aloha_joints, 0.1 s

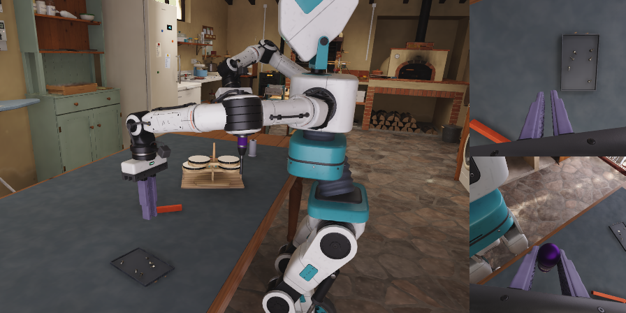R joints 122 12 -109 99 -25 57 111, 290 115 1045, -40 45 -80, 75 67 0, 35. L joints 101 66 -112 83 97 -82 2, 464 462 864, -6 0 -100, 22 98 -1, 13. Torso joints 336. Base. Camera -5 1240 1311, 27 -92 -29, -96 -29 4
[1.768, 1.161, -1.963, 1.449, 1.688, -1.426, 0.042, 0.10, 2.124, 0.202, -1.897, 1.720, -0.432, 0.997, 1.944, 0.27, 0.336, 0.000, 0.000, 0.000]

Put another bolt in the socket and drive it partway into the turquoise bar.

[1.683, 1.219, -1.966, 1.404, 1.659, -1.313, -0.201, 0.08, 2.124, 0.203, -1.896, 1.719, -0.431, 0.998, 1.943, 0.20, 0.336, 0.000, 0.000, 0.000]
